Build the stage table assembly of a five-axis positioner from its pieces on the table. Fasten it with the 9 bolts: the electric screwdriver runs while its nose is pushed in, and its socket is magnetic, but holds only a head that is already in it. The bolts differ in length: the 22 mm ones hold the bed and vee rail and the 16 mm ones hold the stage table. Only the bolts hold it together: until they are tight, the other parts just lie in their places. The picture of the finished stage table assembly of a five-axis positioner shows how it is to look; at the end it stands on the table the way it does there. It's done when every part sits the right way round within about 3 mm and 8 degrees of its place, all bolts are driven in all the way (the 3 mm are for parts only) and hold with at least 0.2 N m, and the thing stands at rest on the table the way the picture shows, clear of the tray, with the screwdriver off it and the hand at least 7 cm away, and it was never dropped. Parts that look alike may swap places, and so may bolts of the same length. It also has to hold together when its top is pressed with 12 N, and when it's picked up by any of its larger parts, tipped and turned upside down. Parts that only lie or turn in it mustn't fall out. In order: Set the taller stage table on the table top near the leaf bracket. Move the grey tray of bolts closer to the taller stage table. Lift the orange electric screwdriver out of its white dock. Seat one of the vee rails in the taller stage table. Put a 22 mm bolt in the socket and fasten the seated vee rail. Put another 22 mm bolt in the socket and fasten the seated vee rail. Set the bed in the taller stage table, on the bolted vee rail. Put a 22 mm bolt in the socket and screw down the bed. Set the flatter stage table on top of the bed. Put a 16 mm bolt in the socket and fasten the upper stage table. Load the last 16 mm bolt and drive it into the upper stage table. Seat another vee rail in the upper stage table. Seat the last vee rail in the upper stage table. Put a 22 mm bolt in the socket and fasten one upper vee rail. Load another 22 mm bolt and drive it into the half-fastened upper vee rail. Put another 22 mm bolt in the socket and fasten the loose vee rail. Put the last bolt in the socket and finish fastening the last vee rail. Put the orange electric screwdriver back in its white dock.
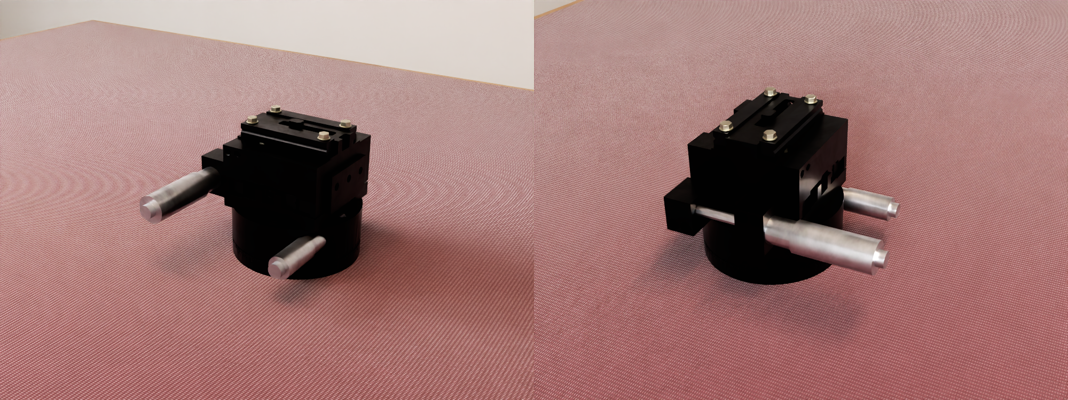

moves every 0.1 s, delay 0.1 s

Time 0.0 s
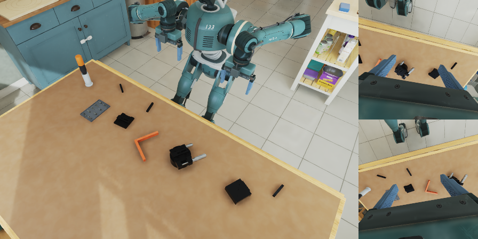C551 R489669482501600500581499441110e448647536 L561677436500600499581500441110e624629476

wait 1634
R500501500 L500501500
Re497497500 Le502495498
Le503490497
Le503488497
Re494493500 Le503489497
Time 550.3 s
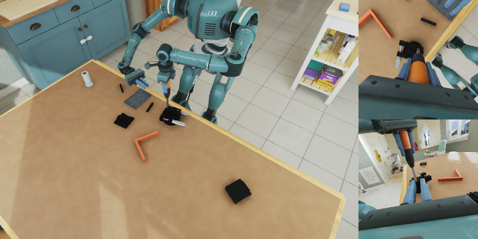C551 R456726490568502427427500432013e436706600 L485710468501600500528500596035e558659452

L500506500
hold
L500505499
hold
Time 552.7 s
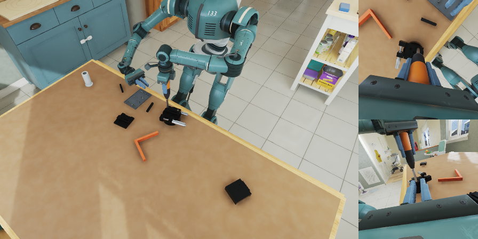C551 R456726490568502427427500432013e436706600 L485711468501600500528500596035e558660452

hold
hold
L501505499
L501506499
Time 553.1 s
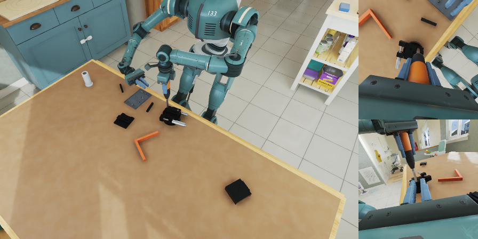C551 R456726490568502427427500432013e436706600 L485712468501600500528500596035e558660452

hold
hold
hold
hold
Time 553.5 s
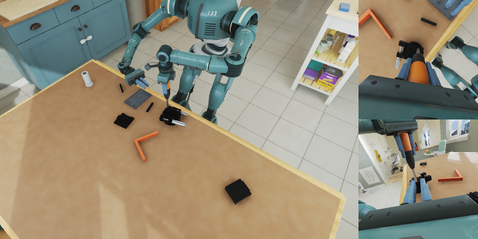C551 R456726490568502427427500432013e436706600 L485712468501600500528499596035e558660452

hold
hold
L500505500
hold
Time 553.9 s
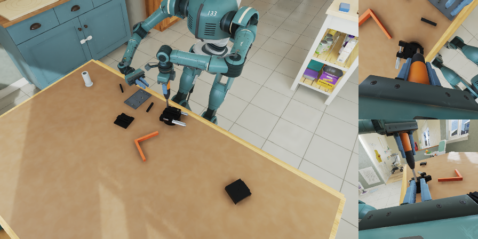C551 R456726490568502427427500432013e436706600 L485712468501600500528499596035e558660452

L500506499
hold
hold
hold
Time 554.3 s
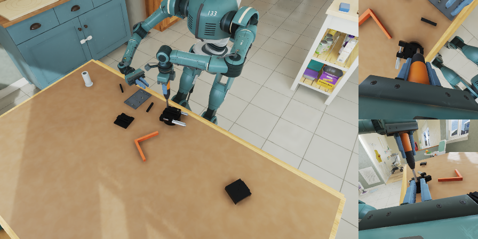C551 R456726490568502427427500432013e436706600 L485712468501600500528499596035e558660452

hold
hold
hold
hold
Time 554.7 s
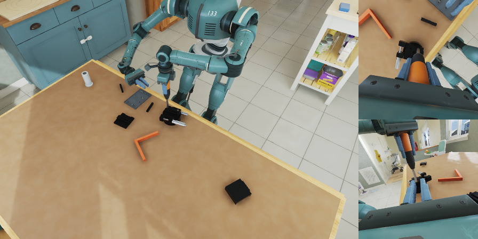C551 R456726490568502427427500432013e436706600 L484712468501600500528499596035e558660452

Le501517501
hold
hold
hold
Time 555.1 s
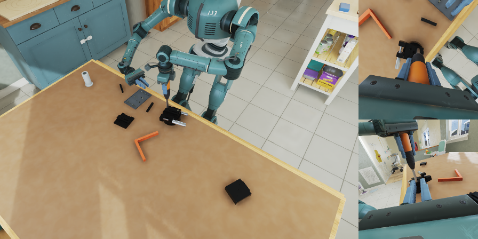C551 R456726490568502427427500432013e436706600 L485712468501600500528499596035e558664452

hold
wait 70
R498501500501500501506 L501503500
R489503504504500504500 L500495500
R479505509507499509512 L503487499
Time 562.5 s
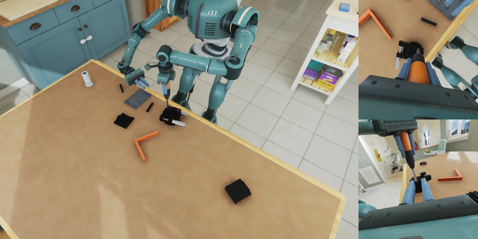C551 R455726490568504427427500432019e436706600 L485712468501600500528500596035e558664452

R468508515511499514500 L513481497
R461509520514498518514 L526476495
R456510522516498520500 L539480493500501500500
R454511523517498520515 L548485491
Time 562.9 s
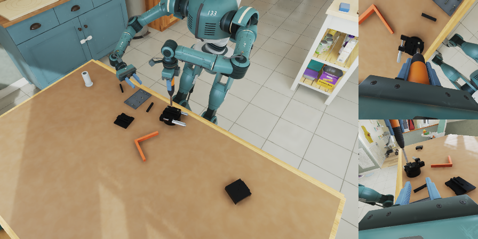C551 R440730497566532432429496430041e429696603 L492704467501600500528500596035e563660450

R453513522517498520500 L551486490500501500500
R453513522517498520515 L551486490
R454513522517498520500 L552487490
R454513522518497520514 L554487490500501499500
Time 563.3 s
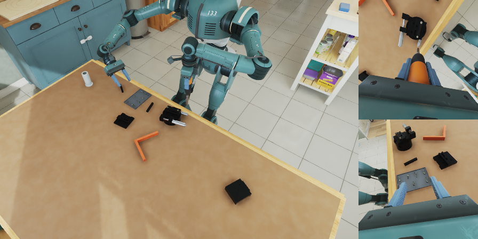C551 R417736508550569448433493426065e423684601 L517698462500600499529500596035e590658447

R455513520518497520500 L554486490
R455512520518496520515 L552486490501501500500
R456512520518496520500 L546487492
R457511519518496519512 L539489494500501499500
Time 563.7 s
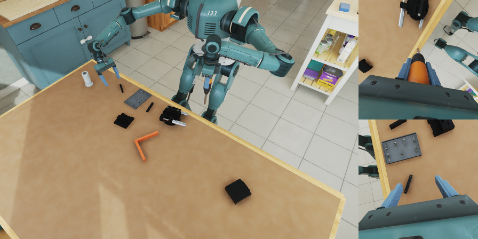C551 R397741517528592472439494421089e421678594 L539692458500600500531500595035e613657451

R461511518516497517500 L528492495
R467509515513497514503 L519495496
R476507511509498510500 L513497498
R484505507507498507500 L509498499
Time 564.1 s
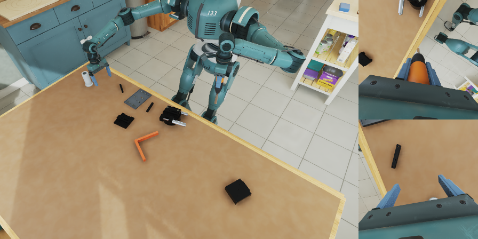C551 R383745523510599490443498418100e421676588 L549690457501600500531500595035e620656455

R489504504504499505500 L505498499
R493502503503499503500 L503498499
R495501503502500502500
R497501501501500501505
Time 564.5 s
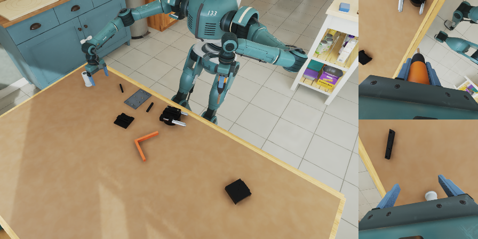C551 R379746525504600497444499417100e421676585 L551690456501600500531500595035e623656456

hold
hold
R500500500500500501497
hold
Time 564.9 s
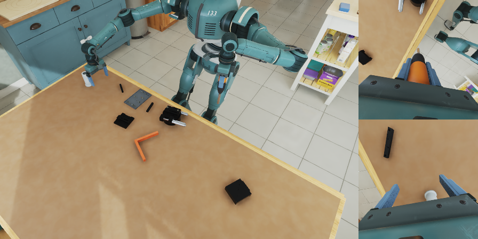C551 R378746525503600497444499417105e422676584 L551690456501600500531500595035e623656456

hold
hold
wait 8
B500501502
B501506512
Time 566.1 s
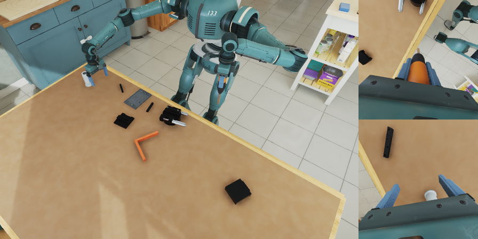C551 R378746525502600497444499417102e421675584 L551690456501600500531500595035e623656456

B502514527
B503521542
R502499499 L502500499 B503527553
B503531561
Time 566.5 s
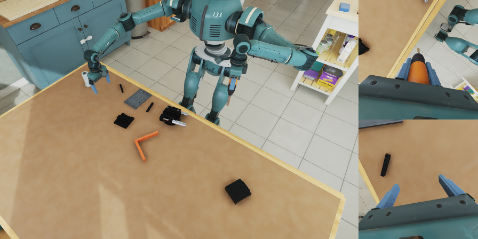C551 R388746504503600497452499412102e424675571 L566690452501600500522500597035e635656458

R500500501500500500500 B503532563
B503530561
B503526553
B502521543
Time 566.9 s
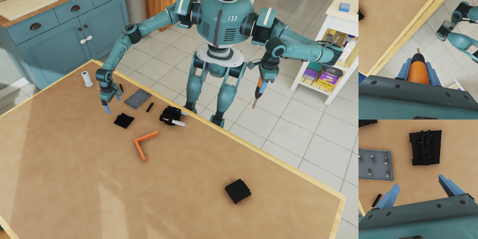C551 R416746463503600498471499404102e440676532 L601690448501600500502500600035e670656470

B501515529
B501507514
B502504510
R499501500 B505508520
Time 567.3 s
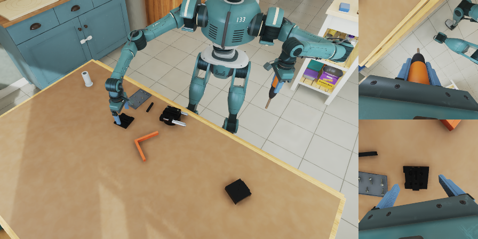C551 R425746453503600498477499403102e445676523 L611690449501600500496500600035e679656474

B509516537
B512523552
B514528562
B515530566
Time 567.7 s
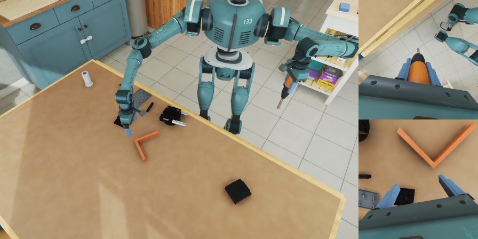C551 R449746425504600499492499400102e458676498 L633690449501600500481500598035e697656484

B515529565
B513526558
B511521547
B508514532
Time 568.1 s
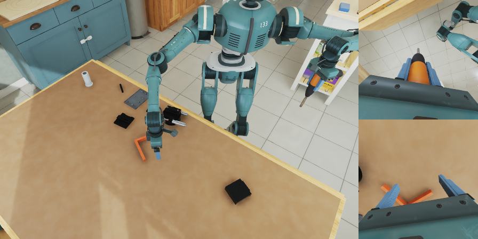C551 R481746399503600500508499400102e475676475 L658690452501600501466500594035e713656496

B504506516
B503503510
B507506520
B513512537
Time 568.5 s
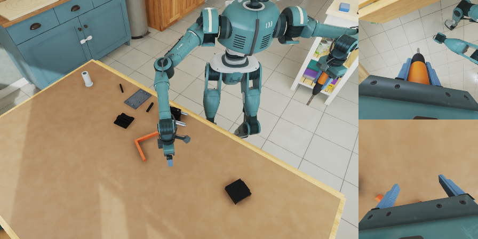C551 R493746390504600499514499401102e486676463 L667689455502600501459500591035e721656503

B519518552
B523521562
B525523566
B524522565
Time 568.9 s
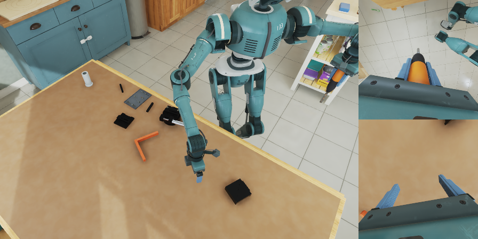C551 R525746370504600500529499404102e503676444 L687690460501600501446500584035e731656514

B521520559
B517516549
B512511534
B506505516
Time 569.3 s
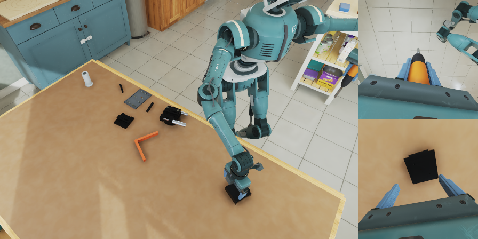C551 R563746353503600501545499411102e531676421 L708690470501600501433500574035e743656531

hold
hold
hold
hold
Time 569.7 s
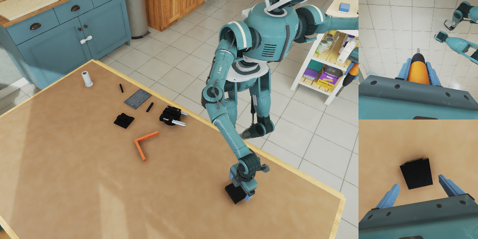C551 R566746352504600501546499411102e535676419 L709690471501600501432500573035e744656534

hold
hold
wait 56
R501503501
R504509503
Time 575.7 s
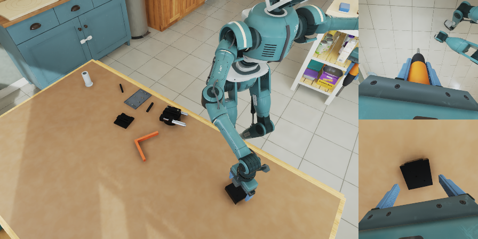C551 R566746352504600501546499411102e535676418 L709690471501600501432500573035e744656534

R505514504
R503517502
R500516501
R500514500
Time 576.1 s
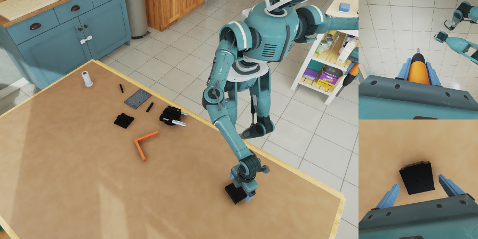C551 R568753354504600501546499411102e537679419 L709690471501600501432500573035e744656534

R501510500
R501507500
R500504500
R499503500
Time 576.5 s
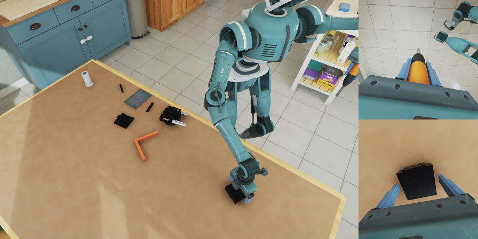C551 R568757353504600501546499411102e538680419 L709690471501600501432500573035e744656534

hold
hold
R500500500500500500460
R500500500500500500460
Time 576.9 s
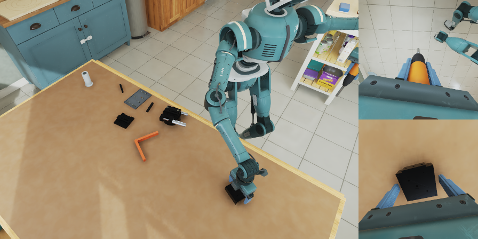C551 R568757353504600501546499411102e538680419 L709690471501600501432500573035e744656534

R500500500500500500460
R500500500500500500460
R500500500500500500460
R500500500500500500490
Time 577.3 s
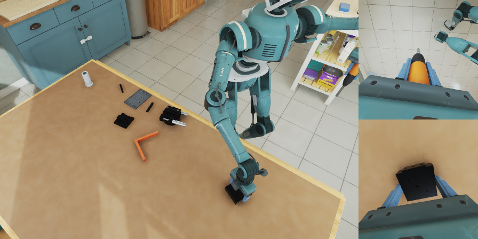C551 R568757354504600501546499411082e538680419 L709690471501600501432500573035e744656534

R500500500500500500490
R500500500500500500490
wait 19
R500494500
R500487500
R504478502499495500500
R510471506499487500500
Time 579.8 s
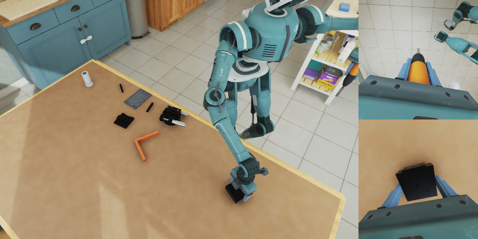C551 R568753354503600500549499413082e536678419 L709690470501600501432500573035e744656534

R517473511500478500500
R523480516500470500500
R527484518499465500500
R528485519499464500500
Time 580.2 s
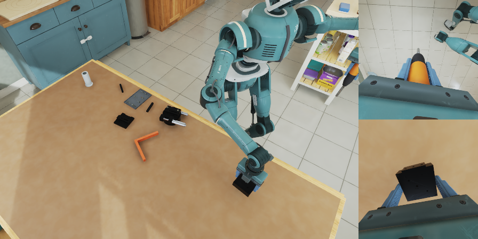C551 R576745359503600501576498435082e533675419 L709690470501600501432500573035e744656534

R528485519500464500500
R528485519500464500500
R528485520499464500500
R528485520499465500500
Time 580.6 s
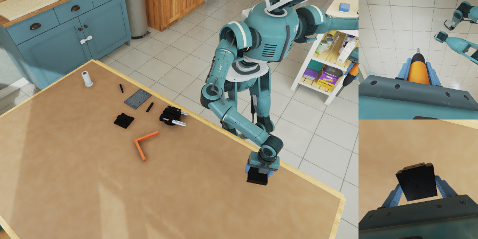C551 R590738368502600501600498491082e534673418 L709690470501600501432500573035e744656534

R528484519500465500500
R527485518500466500500
R524487516500470500500
R520489513500476500500
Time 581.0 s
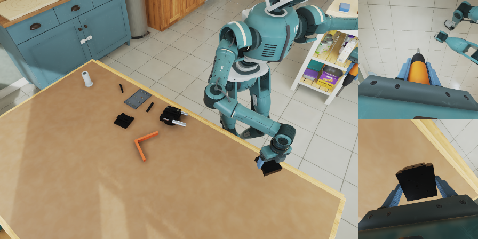C551 R600733375501600501593498536082e537671417 L709690470501600501432500573035e744656534

R515492510500482500500
R510494507499487500500
R507495504499492500500
R506496503500495500500
